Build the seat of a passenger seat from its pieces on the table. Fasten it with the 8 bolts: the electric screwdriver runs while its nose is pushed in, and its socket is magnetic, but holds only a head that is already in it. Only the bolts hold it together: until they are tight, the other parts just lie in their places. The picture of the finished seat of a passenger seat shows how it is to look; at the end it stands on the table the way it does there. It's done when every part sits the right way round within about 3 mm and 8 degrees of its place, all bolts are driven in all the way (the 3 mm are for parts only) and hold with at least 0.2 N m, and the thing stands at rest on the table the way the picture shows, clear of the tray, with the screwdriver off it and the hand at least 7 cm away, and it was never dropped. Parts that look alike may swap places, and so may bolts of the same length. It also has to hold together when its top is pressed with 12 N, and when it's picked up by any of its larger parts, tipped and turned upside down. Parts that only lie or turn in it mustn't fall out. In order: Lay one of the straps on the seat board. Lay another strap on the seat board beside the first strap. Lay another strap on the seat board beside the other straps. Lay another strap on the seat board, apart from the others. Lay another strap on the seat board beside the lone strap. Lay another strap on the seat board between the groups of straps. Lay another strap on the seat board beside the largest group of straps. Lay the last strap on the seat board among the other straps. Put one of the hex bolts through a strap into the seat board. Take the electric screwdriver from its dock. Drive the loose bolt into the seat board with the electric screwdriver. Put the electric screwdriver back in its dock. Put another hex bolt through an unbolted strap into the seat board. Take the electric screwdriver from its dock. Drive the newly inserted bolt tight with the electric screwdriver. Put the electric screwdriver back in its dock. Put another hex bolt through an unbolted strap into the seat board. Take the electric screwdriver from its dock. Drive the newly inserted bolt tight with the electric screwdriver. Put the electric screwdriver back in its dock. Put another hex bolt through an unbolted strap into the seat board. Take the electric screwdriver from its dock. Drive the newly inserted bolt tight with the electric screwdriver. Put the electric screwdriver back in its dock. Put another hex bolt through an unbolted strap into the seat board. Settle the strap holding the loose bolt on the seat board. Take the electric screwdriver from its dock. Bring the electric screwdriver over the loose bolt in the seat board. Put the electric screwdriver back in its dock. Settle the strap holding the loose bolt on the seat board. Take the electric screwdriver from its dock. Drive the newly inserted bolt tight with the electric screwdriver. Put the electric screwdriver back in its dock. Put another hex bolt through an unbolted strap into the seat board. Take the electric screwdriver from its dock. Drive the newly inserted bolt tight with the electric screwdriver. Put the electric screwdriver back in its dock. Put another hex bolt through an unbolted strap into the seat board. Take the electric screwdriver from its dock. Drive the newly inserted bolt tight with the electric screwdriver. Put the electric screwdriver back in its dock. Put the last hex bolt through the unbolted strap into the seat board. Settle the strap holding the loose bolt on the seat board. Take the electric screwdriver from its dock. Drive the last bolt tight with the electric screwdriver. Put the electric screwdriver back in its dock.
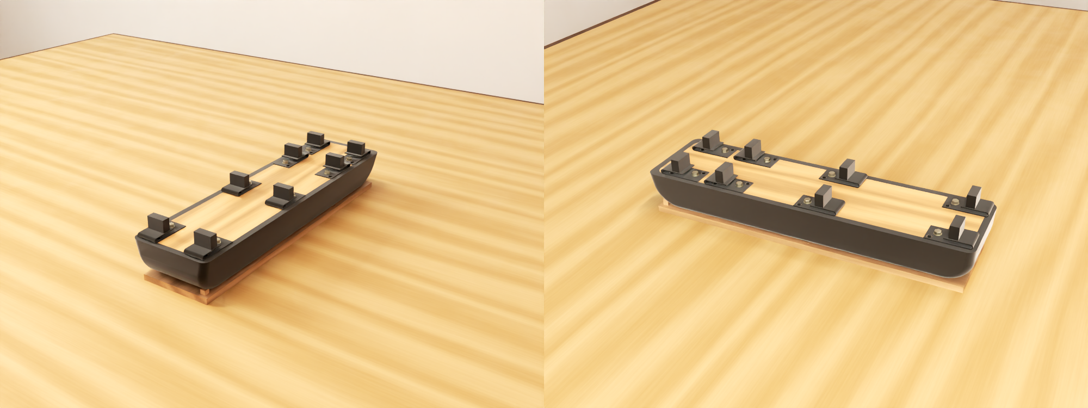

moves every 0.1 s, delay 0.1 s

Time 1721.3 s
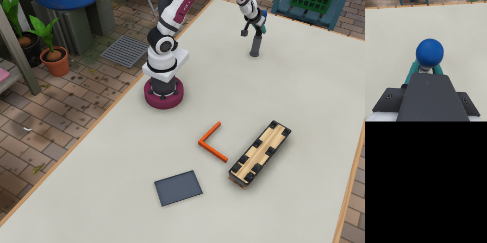C551 R592719561544577547573500432029

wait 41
R499501500500500501526
hold
R499501499
hold
hold
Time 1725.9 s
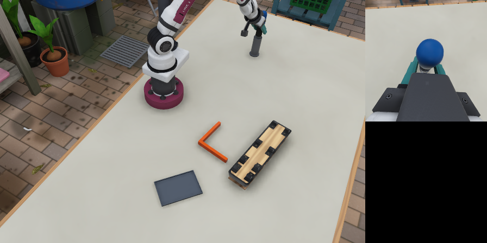C551 R592719560543577547573500432052

hold
R497498496
R490495489
R484491481
R479488475
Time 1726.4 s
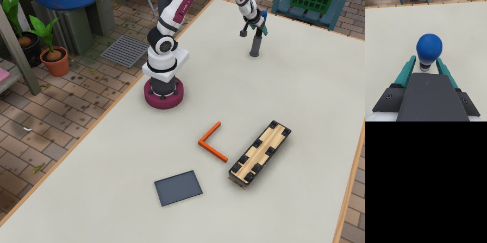C551 R588717556544577547573500432055

R479487476
R486485484
R493486492
R497490498
R499494501
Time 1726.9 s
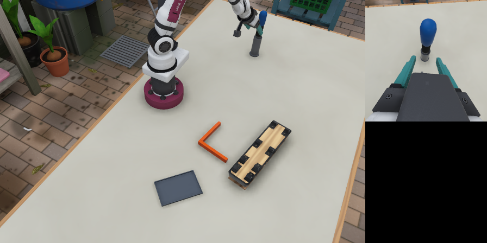C551 R582710548544577547573500432055

R500497501
hold
hold
hold
hold
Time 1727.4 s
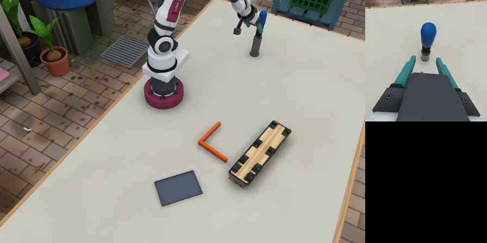C551 R582709549543577547573500432055

hold
hold
hold
hold
hold
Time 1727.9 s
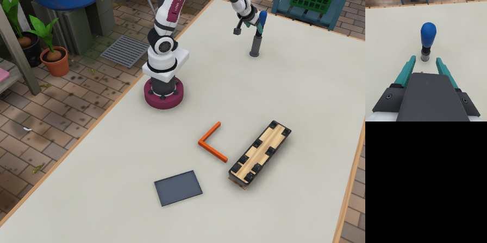C551 R582709549543577547573500432055

done
